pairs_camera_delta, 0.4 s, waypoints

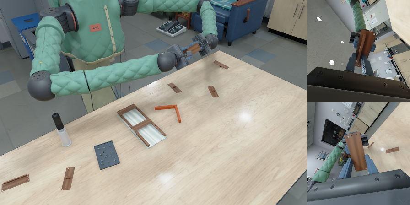R 168 -246 1177, 58 -34 74, 49 87 2, 38. L 198 -273 1171, -58 33 -74, 48 88 1, 19. Base. Camera 1693, -2 -76 -65

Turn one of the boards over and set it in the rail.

R: position x=-33 y=+28 z=-29 rotation rx=-2.7 ry=-0.8 rz=+0.3 grip=-3 | L: position x=+22 y=-7 z=+31 rotation rx=-2.9 ry=+3.9 rz=-7.7 grip=+2
